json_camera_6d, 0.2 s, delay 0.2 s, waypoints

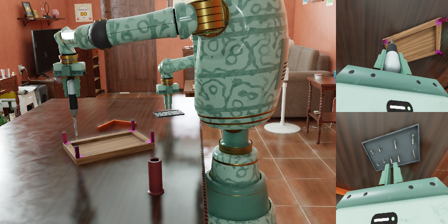R 1 -27 1805, 3 97 24, 96 -9 25, 9. L -373 -71 1342, 2 96 27, 100 -1 -7, 32. Base. Camera 483, -3 -97 -26
{"right": {"position": [0.001, -0.027, 1.805], "rotation": [-0.264, -0.228, 0.937, 0.964, -0.094, 0.249], "gripper": 0.009}, "left": {"position": [-0.373, -0.071, 1.342], "rotation": [0.068, -0.273, 0.959, 0.997, -0.005, -0.072], "gripper": 0.032}, "base": [0.000, 0.000, 0.000]}

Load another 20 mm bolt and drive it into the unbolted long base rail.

{"right": {"position": [0.002, -0.027, 1.805], "rotation": [-0.264, -0.233, 0.936, 0.964, -0.090, 0.250], "gripper": 0.010}, "left": {"position": [-0.373, -0.070, 1.341], "rotation": [0.069, -0.273, 0.960, 0.997, -0.005, -0.073], "gripper": 0.022}, "base": [0.000, 0.000, 0.000]}
